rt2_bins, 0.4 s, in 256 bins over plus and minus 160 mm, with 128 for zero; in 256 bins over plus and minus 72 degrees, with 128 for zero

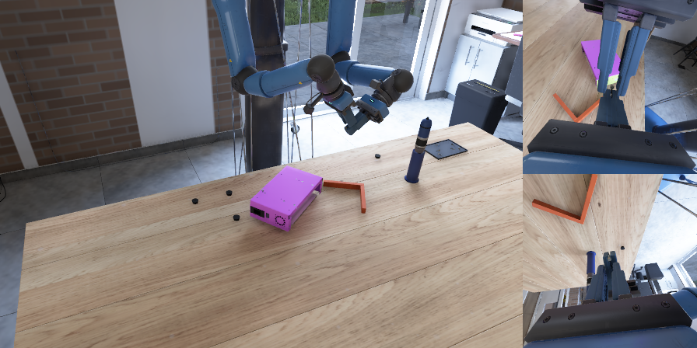R 420 62 986, -5 55 -83, -99 -10 0, 14. L 416 73 949, 9 -81 -58, -99 -11 0, 2. Base. Camera 1356 -606 1547, -77 31 -56, 37 93 0

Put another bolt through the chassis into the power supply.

0 126 126 120 128 128 128 217 128 128 128 128 128 128 255 128 128 128
